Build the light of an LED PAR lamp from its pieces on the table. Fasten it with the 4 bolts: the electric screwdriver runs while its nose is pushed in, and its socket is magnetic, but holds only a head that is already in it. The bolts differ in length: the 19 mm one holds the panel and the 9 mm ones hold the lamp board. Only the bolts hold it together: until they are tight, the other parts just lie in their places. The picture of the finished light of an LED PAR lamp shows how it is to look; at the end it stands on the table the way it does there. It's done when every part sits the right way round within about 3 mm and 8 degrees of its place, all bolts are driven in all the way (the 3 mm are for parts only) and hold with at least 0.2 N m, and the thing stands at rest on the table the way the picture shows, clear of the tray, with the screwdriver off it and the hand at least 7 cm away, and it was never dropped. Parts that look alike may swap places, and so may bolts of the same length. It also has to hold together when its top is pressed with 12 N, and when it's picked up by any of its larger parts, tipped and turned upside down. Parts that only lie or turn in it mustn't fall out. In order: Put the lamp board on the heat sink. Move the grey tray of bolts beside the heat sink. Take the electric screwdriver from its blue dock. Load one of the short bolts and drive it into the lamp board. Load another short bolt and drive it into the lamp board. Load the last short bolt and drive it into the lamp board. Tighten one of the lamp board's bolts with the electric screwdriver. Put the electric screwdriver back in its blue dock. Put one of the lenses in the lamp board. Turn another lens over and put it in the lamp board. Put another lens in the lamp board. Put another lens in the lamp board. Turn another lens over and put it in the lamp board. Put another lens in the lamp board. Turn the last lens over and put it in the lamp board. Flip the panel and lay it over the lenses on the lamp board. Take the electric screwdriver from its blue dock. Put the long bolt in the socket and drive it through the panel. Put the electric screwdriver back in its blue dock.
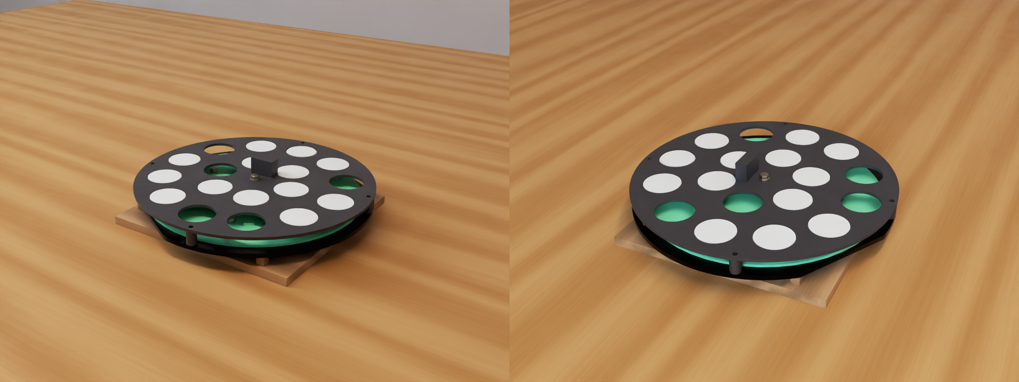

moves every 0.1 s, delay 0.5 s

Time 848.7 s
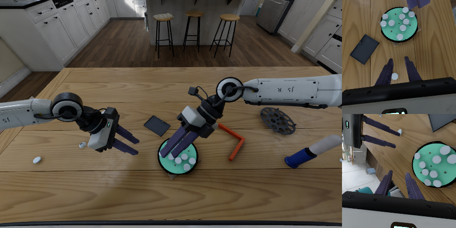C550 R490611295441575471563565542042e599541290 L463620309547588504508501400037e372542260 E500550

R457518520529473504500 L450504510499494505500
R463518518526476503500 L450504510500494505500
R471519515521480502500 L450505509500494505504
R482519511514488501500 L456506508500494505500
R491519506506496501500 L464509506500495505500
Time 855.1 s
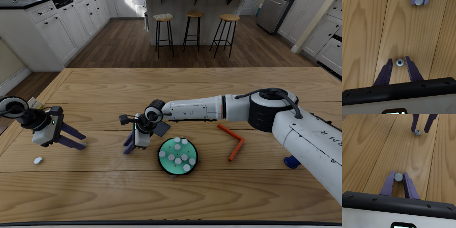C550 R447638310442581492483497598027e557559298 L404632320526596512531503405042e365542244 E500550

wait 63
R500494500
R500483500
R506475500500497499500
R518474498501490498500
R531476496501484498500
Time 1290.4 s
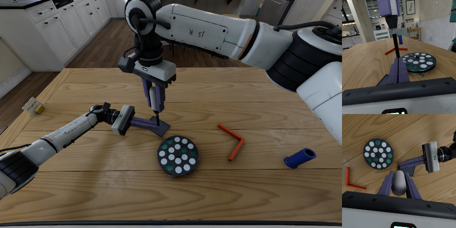C550 R484590325496600500418496557033e557531300 L487615330598508484484504401001e402586270 E500550

hold
hold
hold
hold
hold
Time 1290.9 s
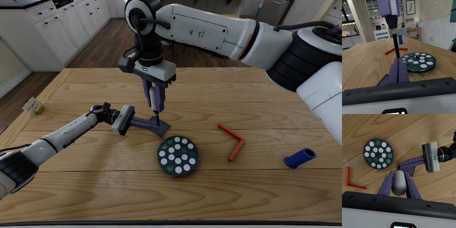C550 R484590325496600500418496557033e557531300 L486615330598508485484504401001e402586270 E500550

hold
hold
hold
hold
hold
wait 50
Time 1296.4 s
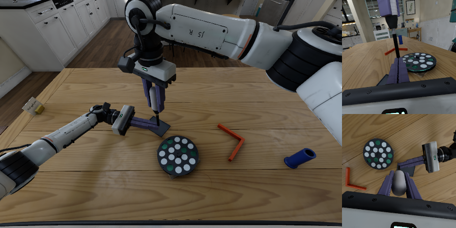C550 R484590325496600500418496557033e557531300 L486615330598508485484504401001e402586270 E500550

hold
hold
hold
hold
hold
hold
hold
hold
hold
hold
hold
L500500500500500500515
L500500500500500500513
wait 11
R500493500
R501484499
R506484493500498500500
R514493484500495500500 L500500500500500500503
R521504476500492500500 L504500498500500502500
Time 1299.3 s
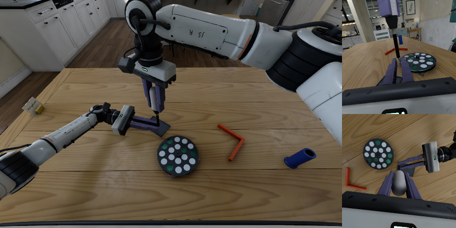C550 R484590325496600500418496557033e557531300 L486615330598508485484504401014e402586270 E500550

R527512470500490500500 L510501494501500505495
R530515466499489499500 L515502489502500509495
R530514465499489499500 L519503485502500513500
R525514470499490499500 L522503482503500515497
R518515478499493499500 L524503481503500516497
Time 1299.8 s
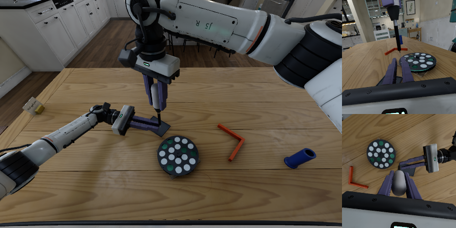C550 R489586320496600501415496552033e564530300 L487615330598508485484504401016e402586270 E500550

R510517487499496500500 L524503481503500516497
R504517495499498500500 L524503481503500516500
R501512500 L521505483502500514497
R500505500 L516507488502500511500
L510510492501500507500
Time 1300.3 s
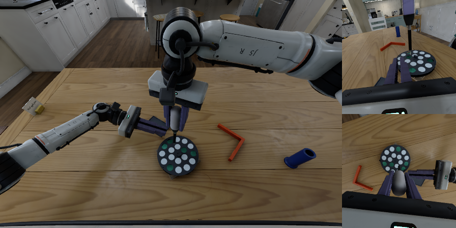C550 R503594303496600501406496535033e581535298 L497616322594530485483505402012e395581269 E500550

L506513496500500503497
L503511498
L501506499
hold
hold
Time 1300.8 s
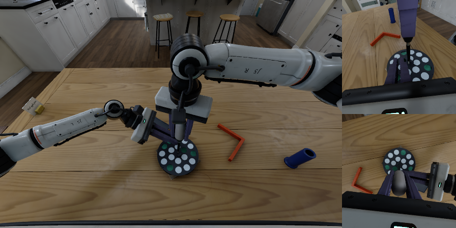C550 R505600301496600499405497533033e582538298 L510619313584553487482505402007e395575275 E500550

hold
hold
hold
hold
hold
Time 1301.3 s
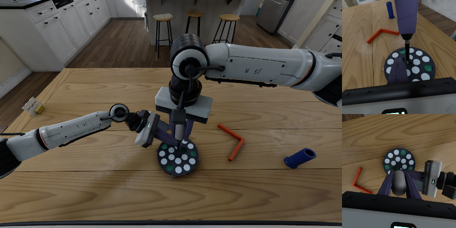C550 R505600301496600499406496533033e582538298 L511623313583554487482504402000e396576274 E500550

hold
hold
hold
hold
hold
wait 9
